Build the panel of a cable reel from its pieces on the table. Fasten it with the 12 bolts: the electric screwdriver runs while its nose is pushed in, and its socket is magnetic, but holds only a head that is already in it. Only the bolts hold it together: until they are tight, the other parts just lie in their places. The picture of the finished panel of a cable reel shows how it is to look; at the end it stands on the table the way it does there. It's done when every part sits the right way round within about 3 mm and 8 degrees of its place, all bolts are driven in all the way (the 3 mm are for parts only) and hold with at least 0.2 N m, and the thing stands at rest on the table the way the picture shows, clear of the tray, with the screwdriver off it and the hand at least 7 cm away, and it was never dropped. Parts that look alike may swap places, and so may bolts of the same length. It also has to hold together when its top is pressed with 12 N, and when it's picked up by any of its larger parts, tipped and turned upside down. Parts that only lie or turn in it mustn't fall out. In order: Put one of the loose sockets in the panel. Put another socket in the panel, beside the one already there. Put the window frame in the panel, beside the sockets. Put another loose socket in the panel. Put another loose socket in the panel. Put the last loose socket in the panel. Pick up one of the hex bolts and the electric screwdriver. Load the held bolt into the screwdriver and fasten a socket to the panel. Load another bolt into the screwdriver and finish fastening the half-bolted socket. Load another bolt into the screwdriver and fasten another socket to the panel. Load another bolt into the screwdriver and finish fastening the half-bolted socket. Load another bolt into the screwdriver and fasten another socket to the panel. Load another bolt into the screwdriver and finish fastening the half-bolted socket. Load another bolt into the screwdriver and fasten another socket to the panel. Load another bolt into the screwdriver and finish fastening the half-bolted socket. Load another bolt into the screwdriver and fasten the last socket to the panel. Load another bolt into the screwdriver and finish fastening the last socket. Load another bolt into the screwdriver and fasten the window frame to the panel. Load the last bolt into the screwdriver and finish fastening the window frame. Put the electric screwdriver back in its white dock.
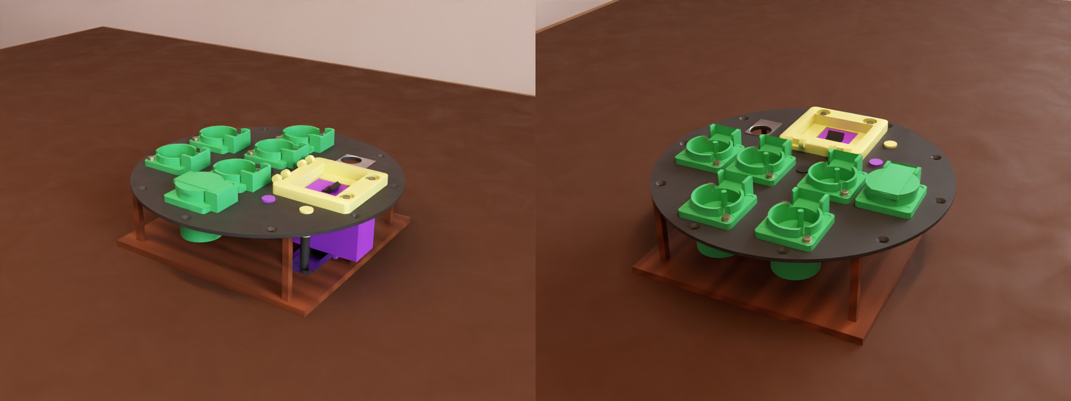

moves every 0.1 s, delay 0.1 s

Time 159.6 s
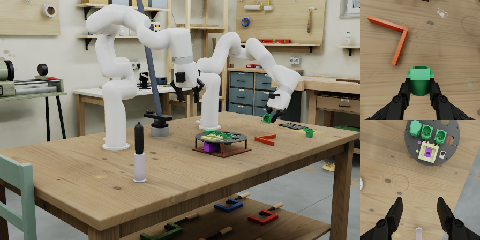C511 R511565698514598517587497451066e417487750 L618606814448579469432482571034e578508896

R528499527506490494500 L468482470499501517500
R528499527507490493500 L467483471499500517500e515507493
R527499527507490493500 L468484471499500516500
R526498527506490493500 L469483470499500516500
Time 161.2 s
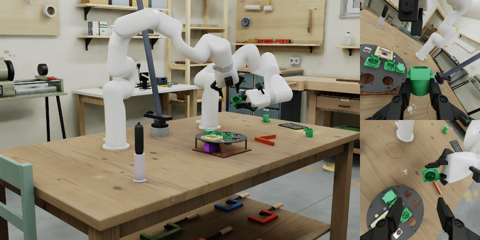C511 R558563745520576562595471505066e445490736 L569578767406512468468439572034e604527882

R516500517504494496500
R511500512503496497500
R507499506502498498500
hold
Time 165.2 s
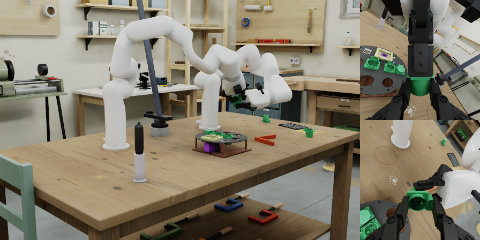C511 R567571760520570568592463511046e455494735 L569578767406512468468439572034e605527882

hold
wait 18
L500500500500500500517
hold
hold
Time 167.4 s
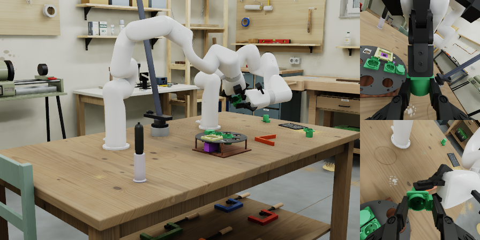C511 R567571760520570568592463511045e455494735 L569578767406512468468439572035e605527882

hold
hold
hold
hold
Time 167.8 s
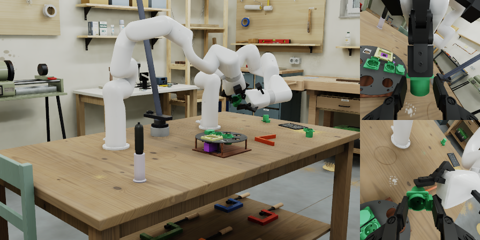C511 R567571760520570568592463511045e455494735 L569578767406512468468439572052e605527882

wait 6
L503499501
L507499502
R499498499 L512499504
R499497497 L516498505
R499495494500501500500 L521497507e498497500
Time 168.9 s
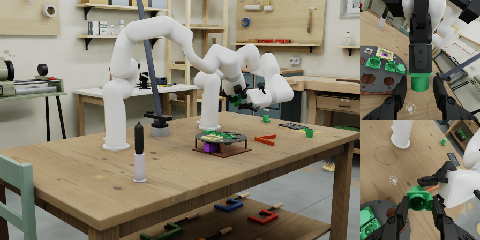C511 R567571760520570568592463511045e455493735 L571578768406512468468439572052e605527882

R498495492500503501500 L524497509501500498500
R498495490501507503500 L529497510504498495500
R498498489501511506500 L533497509506497493515
R499502487501516508500 L537497510509495490500
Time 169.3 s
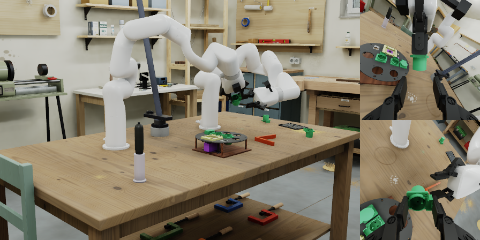C511 R566569757522570568593465505045e453493735 L582577771407516467464438570052e603525883

R499504487501520509500 L539500512511494487500
R499506486501523510500 L541503513512492485500
R500507485501525511500 L541506514514492483500
R500508485501525512500 L543509514514492483500
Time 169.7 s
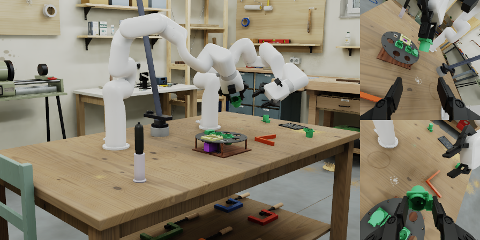C511 R565570751531573561595478477045e449491737 L599577776415538462447437556066e596516884

R499510486501526513500 L545511515514492483500e484479488
R500509486501526512500 L544513517514492484500
R499509486501526511500 L542512515513492483500
R498508485501526511500 L541514515514492483500
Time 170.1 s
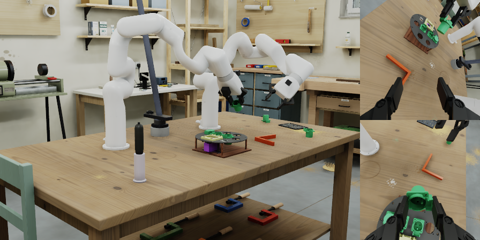C511 R565574745539578549582496442045e446490738 L618581783433564464426443536067e590507880

R498508485501525512500 L542515515514491483500
R499508486501525512500 L543517514514491482500e492489483
R499507486501524511500 L544520515514492483500
R498508488501523511500 L544521514514492482500
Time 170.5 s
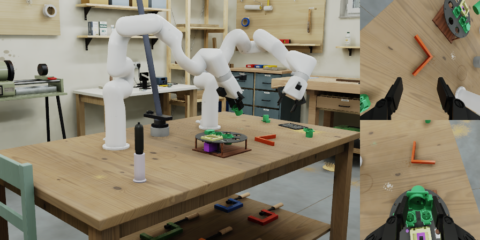C511 R565577738541584535554509416045e444489739 L636588789455585471410458515067e586503874

R499507488501522510500 L543524516514491482500
R499508488501522510500 L542525514513492483500e503499483
R498507487501522511500 L539526513512493484500
R498507487501522511500 L533522512511494486500
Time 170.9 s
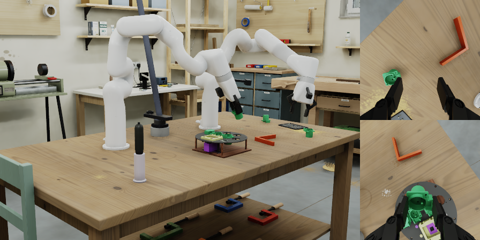C511 R564581733538589524521516404045e445490739 L655598796480597486402480497067e588502867

R498507486501523511500 L526519509509495489500
R497508486501525511500 L518514504506497492500
R498508487501525512500 L511511503504498495500
R498509486501526513500 L505507501502499497500
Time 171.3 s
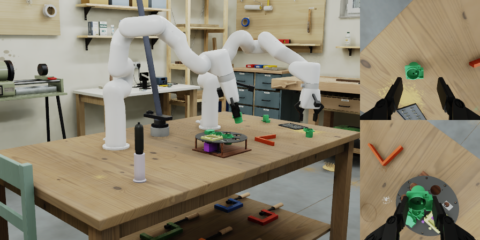C511 R563584727529595514484519403045e448491739 L667605800497600498401497488067e591505863

R498507485501526512500
R497508487501524511500
R497510489501521510500
R498513490501518508500
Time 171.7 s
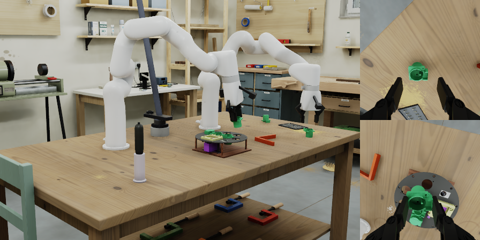C511 R562588721516598507446514417045e454493738 L668607800499600500401499487067e592505862

R499514493501513506500
R499515497501508504500
R499513498500504502500
R500510499
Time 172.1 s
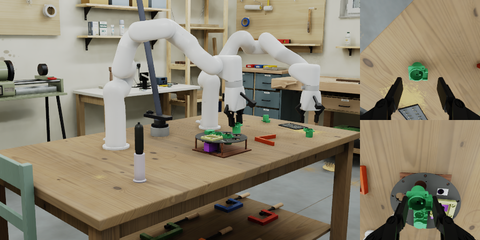C511 R561594718507600506429509430045e459496737 L668607800499600500401499487067e592505862

R500508500
hold
hold
hold
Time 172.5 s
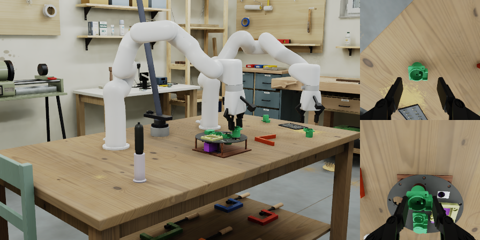C511 R561597718507600506428509431045e461496736 L668607800499600500401499487067e592505862

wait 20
R500501500
R500503500
R500505501
R500505501
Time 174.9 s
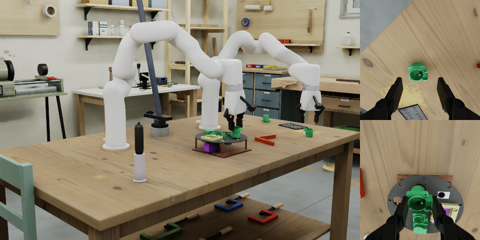C511 R561597718507600506428509431045e461496736 L668607800499600500401499487067e592505863

R501504501
R500504500
R499504499
hold
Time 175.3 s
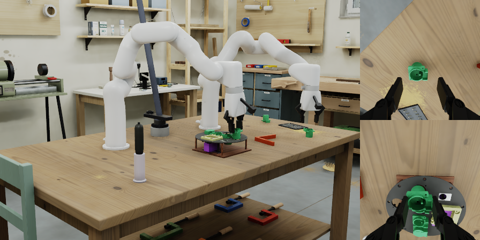C511 R562599718507600506428509431045e462497736 L668607800499600500401499487067e592505862

R499501498
R498500498
R498501498499500501500
R499501499
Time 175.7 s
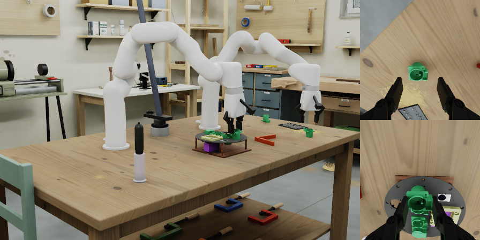C511 R561600718507600506428509431045e462497736 L668607800499600500401499487067e592505863

R500502500498500503500
R500503500497500503500
R501504500497500503500
R501503500497500503500
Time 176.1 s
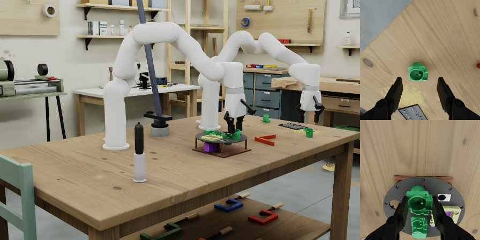C511 R561601718505600503428505430045e463498737 L668607800499600500401499487067e592505862

R501503501497500503500
R501503501498500502500
R501505500499500502500
R501504500
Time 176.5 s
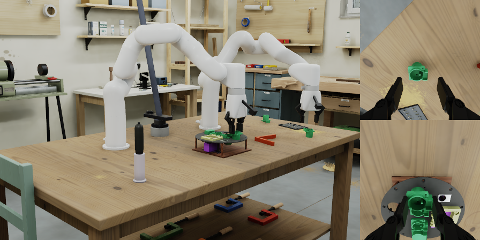C511 R562602718501600499428500430045e465499737 L668607800499600500401499487067e592505863

R500504500
R500505500
R500506500
R500505500
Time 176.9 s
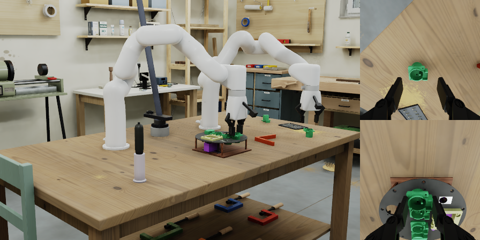C511 R562604718500600499428499430045e467500737 L668607800499600500401499487067e592505863

R500505500e502501504
R500505500
R500505500
R500504500
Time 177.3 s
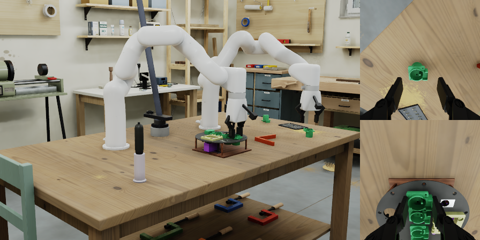C511 R562607718500600499428499430045e468500738 L668607800499600500401499487067e592505863

R500503500
hold
R500501500
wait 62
R500501500499500500514
R500501500500500500506 L500503501
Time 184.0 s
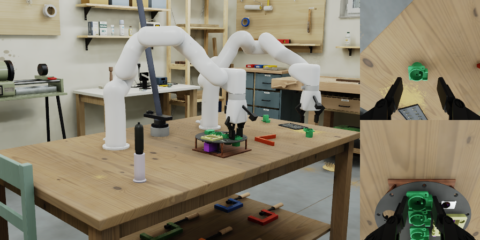C511 R562607718500600499428499430045e468501738 L668607800499600500401499487067e592505863

R500501500500500500500 L501507504
L501513505500499500500
L502516504
L501517502
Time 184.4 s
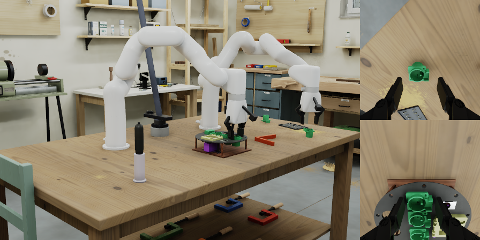C511 R562608718500600499428499430060e468501738 L669610802500600500401499486067e593506863

L501513501
L500509500
R500499500 L500505500500500499460
R500497500 L500503501500500500460
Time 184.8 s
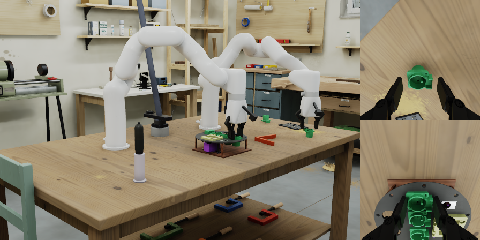C511 R562608718500600499428499430052e468501738 L669615802499600500401499486067e595508863

R500493500 L500500500500500500460
R500488500 L500499500500500500460
R501483500 L500500500500500500460
R501480500 L500500500500500500460
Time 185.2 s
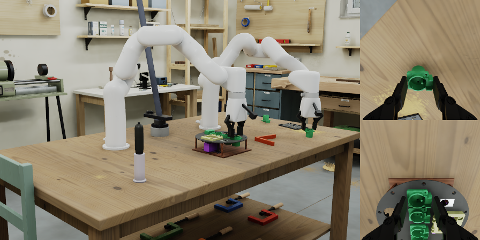C511 R562605718500600499428499430052e467500738 L669616802500600500401500486046e595509863

R500481499 L500500500500500500490e499498497
R499484500 L500501500500500500490
R500487500 L500501500500500500490
R500493501
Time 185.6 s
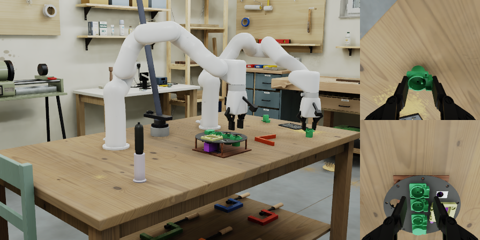C511 R562597718500600499428499430052e464498738 L669616802500600500401500486046e595508863

R500497500
hold
hold
hold
hold
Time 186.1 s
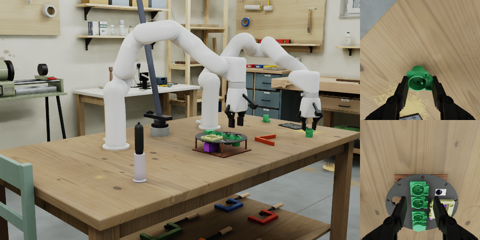C511 R562595718500600499428499430051e463498739 L669616802500600500401500486046e595508863

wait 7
R499499500 L500500500
R496498498 L499497500
R493497495 L499493500
R488496490 L498486499
R483494486 L495482498500499500500
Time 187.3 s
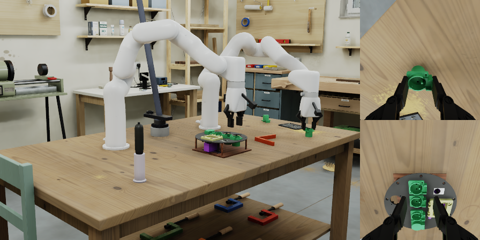C511 R561595718500600499428499430052e462497738 L668615802499600500401499486046e594507863

R478491482 L490479495500498500500
R474490480 L484478492500497500500
R471490479 L475479488501496499500
R469488477 L469481486501495499500e473481491
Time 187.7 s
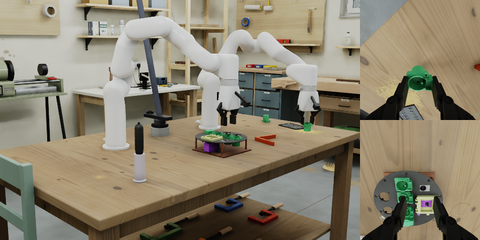C511 R551591710500600499428499430051e455493738 L664606800500600499401500484046e589503863

R470488478 L464485483501495500500
R471489479 L464486483500494500500
R470489478 L460487481500494500500
R470489477 L460487480500494499500e465485485
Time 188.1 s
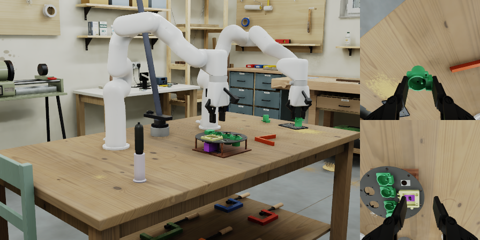C511 R538586701500600499428499430052e444489737 L649599793501600501403501476046e577495859

R470489477 L458488480501494499500
R470489478 L456488479501493499500
R470488477 L457489480501493499500
R470489477 L457490480500494500500
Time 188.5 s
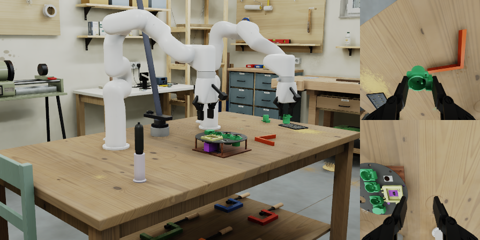C511 R525581691500600499428499430052e434487738 L631594785503600502406503466046e561489853

R470489476 L457491480500494500500
R471488477 L457493480500493499500e460500488
R471489479 L457494480501493499500
R473490479 L459493480501494499500
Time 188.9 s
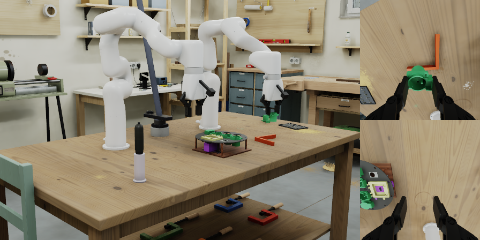C511 R512576681500600499428499430052e426487739 L612590776504600503410505457046e542488846

R477491483 L458494480500494500500
R481491485 L459495480500494500500
R488494491 L461496481501493499500e482503500
R491495493 L459497480501493499500
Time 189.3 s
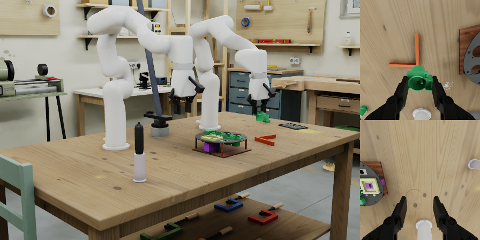C511 R502572674500600499428499430052e421487740 L594588768505600504414506449046e529489844

L458498480501494499500
L458499479500494500500
L458499479500494500500
L458501480500494499500e491503497
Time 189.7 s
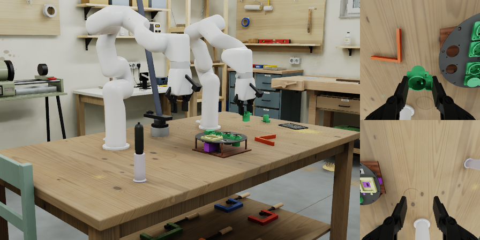C511 R499571672500600499428499430052e420487741 L576587759506600505420508440046e522491844

R500500500 L460505480500494499500
L469509484501494500500
L476512488500496500500
L481514492500498500500
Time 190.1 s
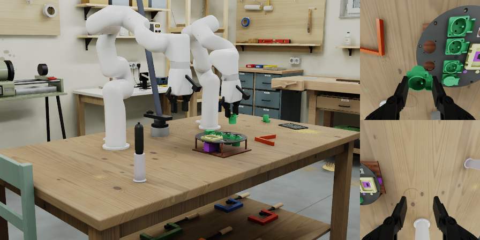C511 R499571672500600499428499430052e420487740 L560589751507600507426510433046e519493841

L490515496499499500500
L497513497499499500500
L500510499
L500506499
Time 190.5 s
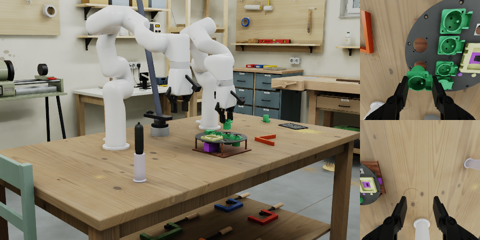C511 R499571672500600499428499430052e420487741 L555595749507600507428510431046e517495838

hold
hold
hold
hold
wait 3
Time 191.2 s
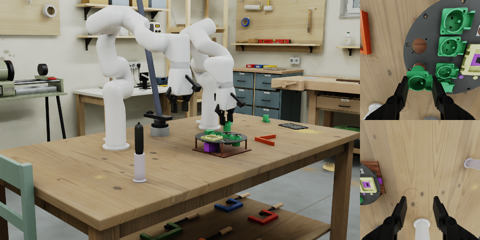C511 R499571672500600499428499430052e420487740 L555597749507600507428510431046e516495837

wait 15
L500501500
L500502499
L501504499
L501504499500499499500
L500504500
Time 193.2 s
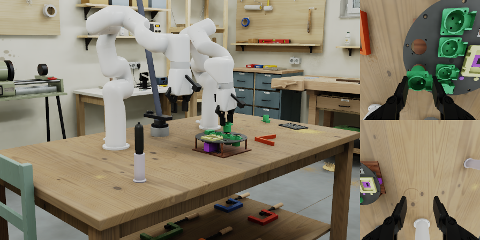C511 R499571672500600499428499430052e420487740 L555598749507600507428510431046e516495836

L500504500
L501503500499500500500
L499503499
L498502498
